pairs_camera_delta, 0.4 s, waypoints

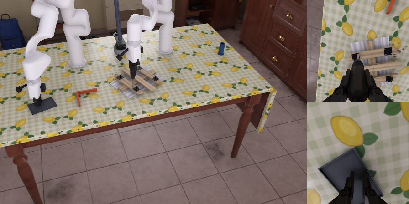R -681 -7 1777, -8 76 64, -6 -65 76, 16. L -120 -214 1779, -6 78 63, -55 -55 63, 31. Camera 1961, 3 -76 -65

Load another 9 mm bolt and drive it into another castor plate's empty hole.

R: position x=+0 y=+1 z=-2 rotation rx=+0.3 ry=+0.7 rz=-0.1 grip=+1 | L: position x=+0 y=+2 z=+1 rotation rx=-0.3 ry=-0.1 rz=+0.1 grip=-31
